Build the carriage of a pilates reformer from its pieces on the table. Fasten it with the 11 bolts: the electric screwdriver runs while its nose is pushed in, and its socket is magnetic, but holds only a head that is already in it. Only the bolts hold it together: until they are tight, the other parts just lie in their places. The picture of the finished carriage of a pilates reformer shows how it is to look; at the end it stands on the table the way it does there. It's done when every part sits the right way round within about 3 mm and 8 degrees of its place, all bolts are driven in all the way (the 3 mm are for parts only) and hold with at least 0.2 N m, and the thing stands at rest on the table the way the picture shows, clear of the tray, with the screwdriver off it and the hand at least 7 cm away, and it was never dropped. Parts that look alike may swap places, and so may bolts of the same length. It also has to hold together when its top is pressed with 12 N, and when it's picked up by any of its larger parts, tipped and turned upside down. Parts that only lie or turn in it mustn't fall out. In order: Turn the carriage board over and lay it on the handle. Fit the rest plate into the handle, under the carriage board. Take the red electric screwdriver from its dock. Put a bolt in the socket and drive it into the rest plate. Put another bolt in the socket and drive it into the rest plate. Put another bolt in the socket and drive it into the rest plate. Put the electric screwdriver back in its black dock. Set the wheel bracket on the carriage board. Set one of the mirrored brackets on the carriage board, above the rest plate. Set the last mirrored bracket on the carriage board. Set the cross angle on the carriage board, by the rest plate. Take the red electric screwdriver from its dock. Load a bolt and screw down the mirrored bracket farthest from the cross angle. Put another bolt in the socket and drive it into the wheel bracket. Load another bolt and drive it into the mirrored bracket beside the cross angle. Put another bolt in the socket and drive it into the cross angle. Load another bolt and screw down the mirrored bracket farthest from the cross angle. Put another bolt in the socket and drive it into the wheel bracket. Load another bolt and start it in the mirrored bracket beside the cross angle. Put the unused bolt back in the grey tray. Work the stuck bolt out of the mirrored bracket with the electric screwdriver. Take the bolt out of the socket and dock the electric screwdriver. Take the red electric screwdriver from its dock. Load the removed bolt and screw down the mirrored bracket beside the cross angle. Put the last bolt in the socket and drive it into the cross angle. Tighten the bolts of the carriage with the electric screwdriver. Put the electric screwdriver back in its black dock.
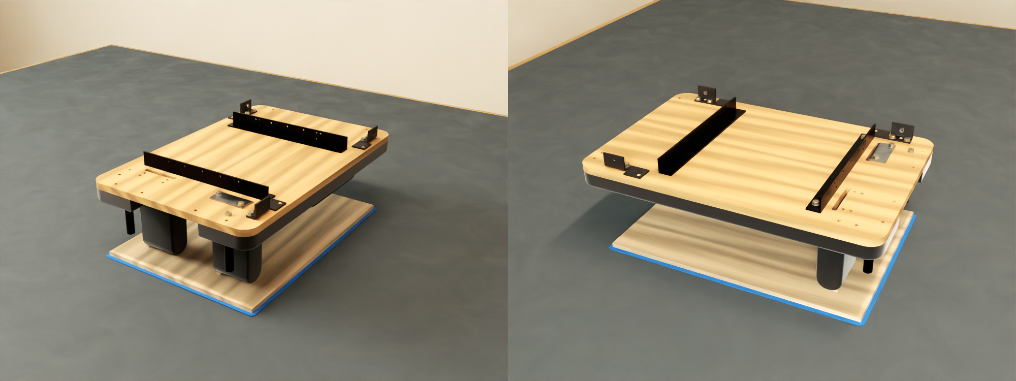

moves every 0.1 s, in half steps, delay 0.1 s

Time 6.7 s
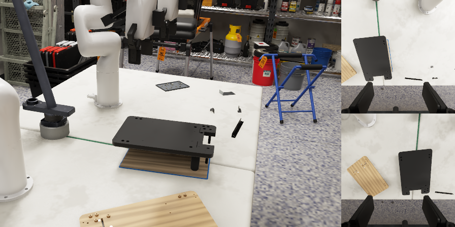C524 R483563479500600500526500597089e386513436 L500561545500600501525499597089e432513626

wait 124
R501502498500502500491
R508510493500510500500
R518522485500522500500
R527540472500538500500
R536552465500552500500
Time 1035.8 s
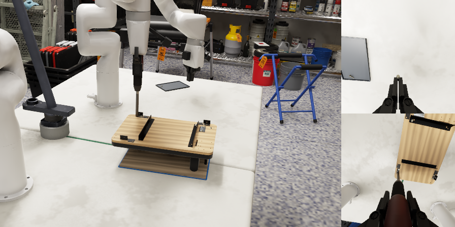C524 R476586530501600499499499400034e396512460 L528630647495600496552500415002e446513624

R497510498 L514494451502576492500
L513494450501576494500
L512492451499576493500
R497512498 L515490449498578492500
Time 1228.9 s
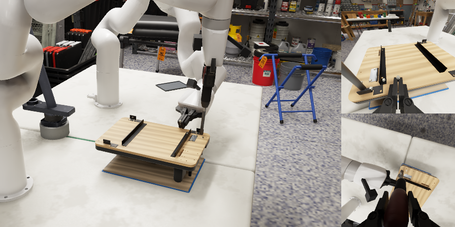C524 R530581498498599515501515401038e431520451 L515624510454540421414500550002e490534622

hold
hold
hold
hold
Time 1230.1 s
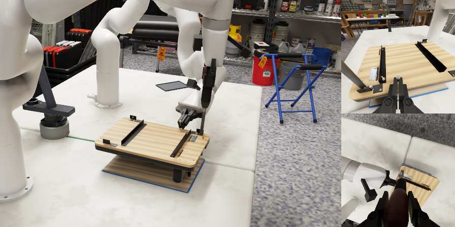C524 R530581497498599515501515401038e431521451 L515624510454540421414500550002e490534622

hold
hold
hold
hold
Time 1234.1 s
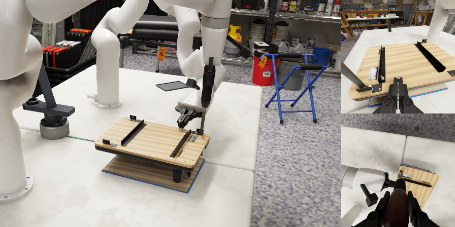C524 R530581498499599511488510401037e432521452 L514624511454540421414500550002e489533621

R500502496503510499500 L497496501
R500504496502508501500 L498494499
R501504498500508500500 L500492496
R501506498500508500500 L502494492
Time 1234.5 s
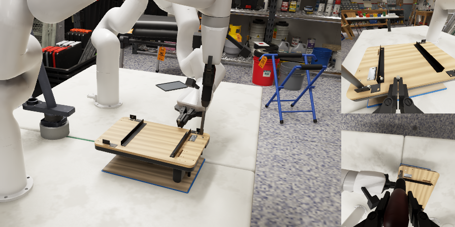C524 R530580498499600510482509402037e432521453 L514623511454541421414500550002e488532621

R501506498500508500500 L501498489
R501504498500508500500 L501500487
R499504497497508501500 L501500487
R498504499497510501500 L502500488
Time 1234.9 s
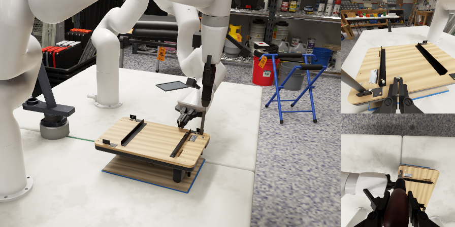C524 R530580499500600508477507403036e432521453 L514622508454541421414500551002e489533620

R498504499497510501500 L502502492
R498504499497508501500 L500506496
R500504500497508501500 L500510500
R501502498496508502500 L500510500
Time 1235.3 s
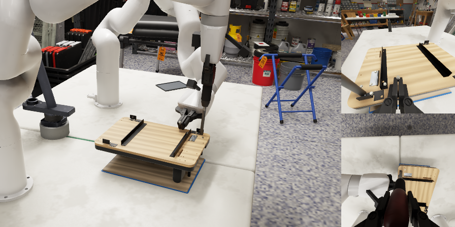C524 R530581499500600506472506404036e432521454 L514623507454541421414500551002e491534620

R498502499496508502500 L502508501
R497500501496508502500 L499508502
R497498501496508502500
R497496501498508503500 L499506502
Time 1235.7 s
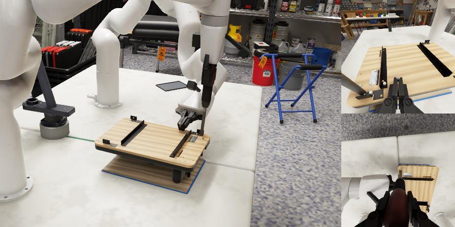C524 R530581499500600503466503406035e433522455 L515624507454541421414500551002e491535620

R497496501499508502500
R498496503499508502500
R498496503498508503500
R498496503498508503500
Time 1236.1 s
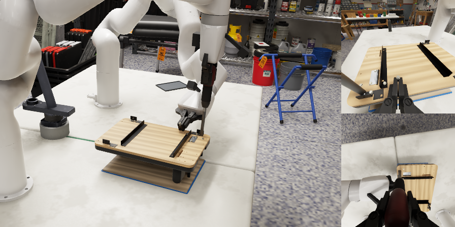C524 R530581500499600501461500408035e434522456 L515624507454541421414500551002e491535620

R500496504499508502500
R499496506498506503500
R499496506499506502500
R497496505499508502500
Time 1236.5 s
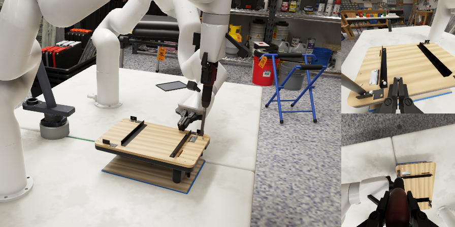C524 R530581500498600498455497410034e435523457 L515624507454541421414500551002e491535620

R499496506501508503500
R499496506501508503500
R499496506502510501500
R499496506502516501500
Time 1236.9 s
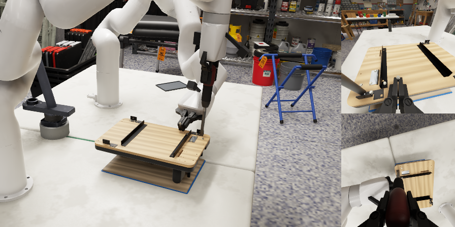C524 R530581500497600496450495413034e437524458 L515624507454541421414500550002e491535620

R499496506502522501500
R499496506502528501500
R499496506501530498500
R499496506501532498500
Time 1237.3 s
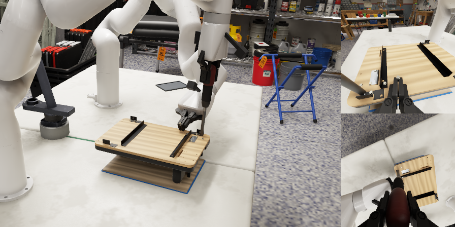C524 R530581501496600496435494424034e437524459 L515624507454541421414500551002e491535620

R500496504503532499500
R498496503503532499500
R497496505501534498500
R497496505501532498500
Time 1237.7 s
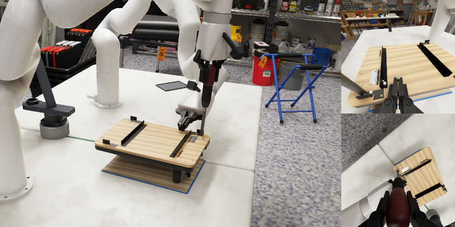C524 R530581501496600496419495442034e437524459 L515624507454541421414500550002e491535620

R498496503503532499500
R499498502503530499500
R500498504501524498500
R500498504501516498500
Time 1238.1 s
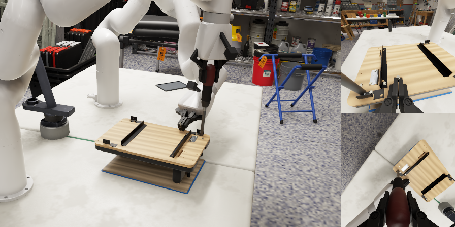C524 R530581501497600496408495462034e436524460 L515624507454541421414500550002e491535620

R500498504502510501500
hold
hold
hold
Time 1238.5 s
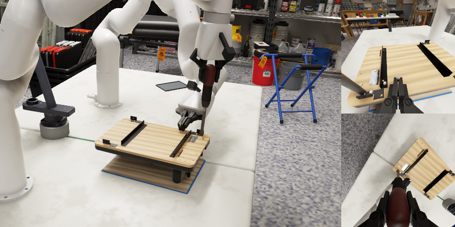C524 R531581501496600496407495465034e437524460 L515624507454541421414500550002e491535620

R498498503
hold
hold
hold
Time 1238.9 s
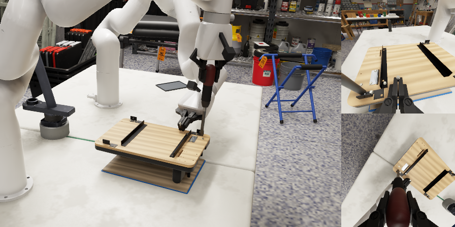C524 R531580501496600496407495465034e437524460 L515624507454541421414500550002e491535620

hold
hold
hold
hold
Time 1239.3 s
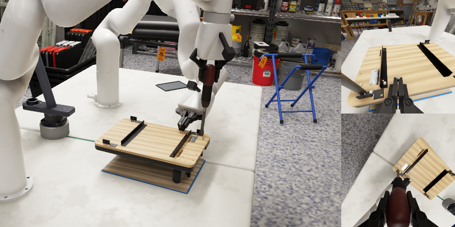C524 R531580501496600496407495465033e437524460 L515624507454541421414500550002e491535620

hold
hold
hold
hold
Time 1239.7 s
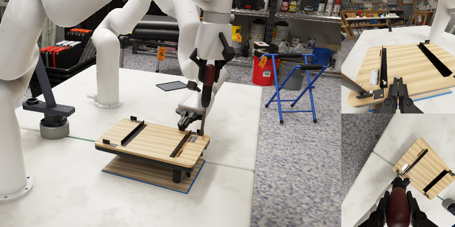C524 R531580501496600496407495465034e437524460 L515624507454541421414500550002e491535620

hold
hold
hold
hold
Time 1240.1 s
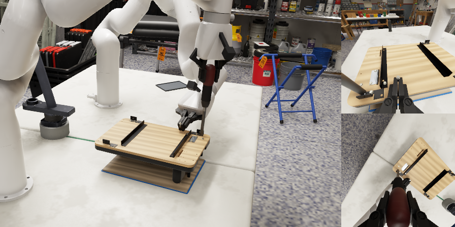C524 R531580501496600496407495464034e437524460 L515624507454541421414500550002e491535620

hold
hold
hold
hold
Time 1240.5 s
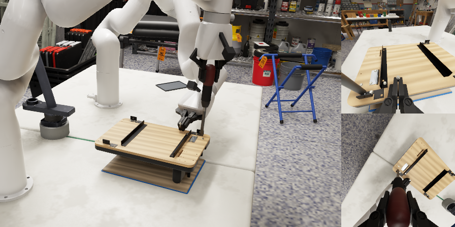C524 R530580501496600496407495464034e437524460 L515624507454541421414500550002e491535620

hold
hold
hold
hold
